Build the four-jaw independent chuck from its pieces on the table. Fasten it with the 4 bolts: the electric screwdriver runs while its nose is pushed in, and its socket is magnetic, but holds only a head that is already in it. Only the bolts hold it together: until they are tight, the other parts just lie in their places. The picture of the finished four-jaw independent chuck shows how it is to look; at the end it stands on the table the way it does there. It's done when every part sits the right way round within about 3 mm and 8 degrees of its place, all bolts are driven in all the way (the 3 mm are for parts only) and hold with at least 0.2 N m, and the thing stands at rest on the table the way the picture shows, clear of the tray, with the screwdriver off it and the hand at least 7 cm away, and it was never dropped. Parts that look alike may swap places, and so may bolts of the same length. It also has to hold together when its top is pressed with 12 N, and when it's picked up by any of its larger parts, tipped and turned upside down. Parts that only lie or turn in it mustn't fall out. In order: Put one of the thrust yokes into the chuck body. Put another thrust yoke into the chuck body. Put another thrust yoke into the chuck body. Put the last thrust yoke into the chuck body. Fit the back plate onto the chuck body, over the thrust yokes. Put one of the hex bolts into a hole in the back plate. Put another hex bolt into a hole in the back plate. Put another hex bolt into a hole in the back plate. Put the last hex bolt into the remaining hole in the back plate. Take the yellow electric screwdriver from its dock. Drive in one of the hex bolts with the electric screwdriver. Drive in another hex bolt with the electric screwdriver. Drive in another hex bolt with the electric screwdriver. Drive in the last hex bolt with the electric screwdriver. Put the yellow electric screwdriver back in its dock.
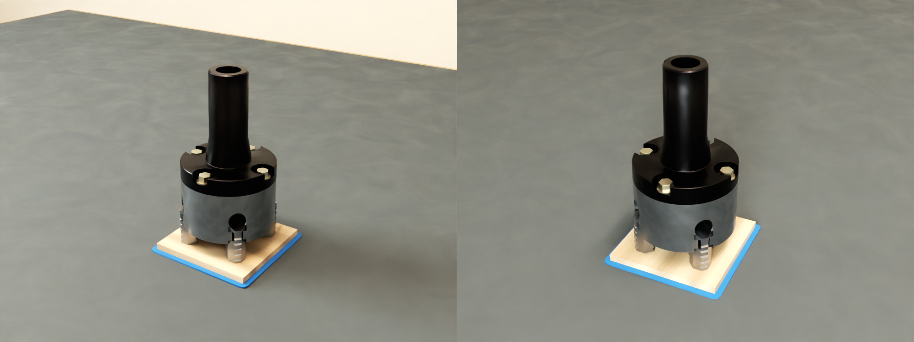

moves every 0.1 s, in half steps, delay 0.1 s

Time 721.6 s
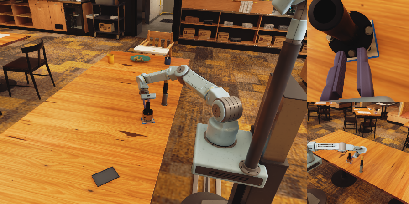C530 R492704581514572432402501481017e550637576

hold
hold
hold
hold
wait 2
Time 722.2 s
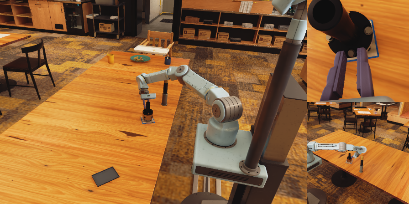C530 R492704581514572432402501481017e550637576

hold
hold
hold
hold
hold
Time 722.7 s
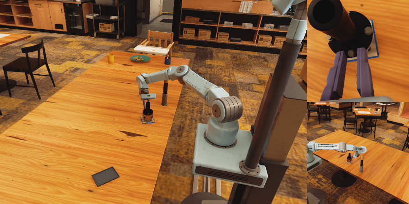C530 R492704581514572432402501481017e550637576

hold
hold
hold
hold
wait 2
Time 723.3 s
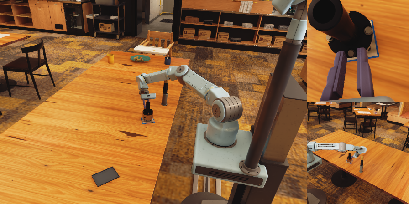C530 R492704581514572432402501481017e550637576

hold
hold
hold
hold
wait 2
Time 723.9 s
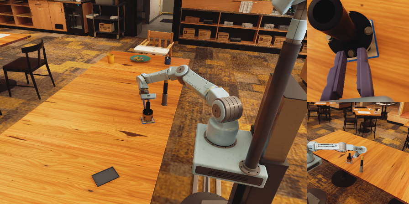C530 R492704581514572432402501481017e550637576

hold
hold
hold
hold
hold
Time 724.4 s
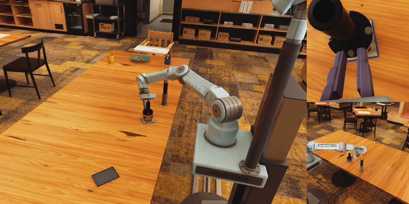C530 R492704581514572432402501481017e550637576

hold
hold
hold
hold
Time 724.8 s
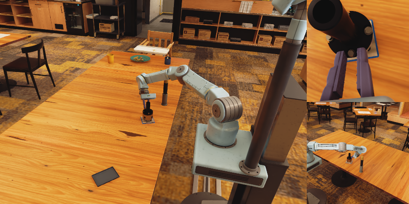C530 R492704581514572432402501481017e550637576

hold
hold
hold
hold
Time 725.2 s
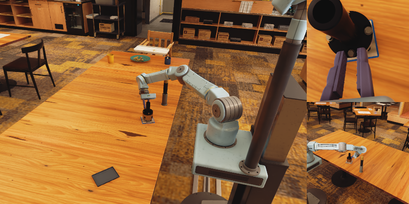C530 R492704581514572432402501481017e550637576

hold
hold
hold
hold
hold
